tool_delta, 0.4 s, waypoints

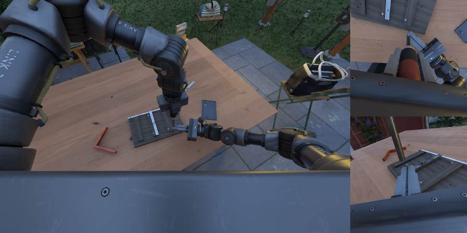R -1 657 309, -98 9 17, 17 0 99, 2. L -9 507 308, 0 100 0, 94 0 34, 32. Base. Head 0 60. Camera 750, 0 87 50, 100 0 0

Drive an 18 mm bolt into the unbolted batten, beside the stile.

R500500500500500500499 L504500507500500500479 B500500500 E501500
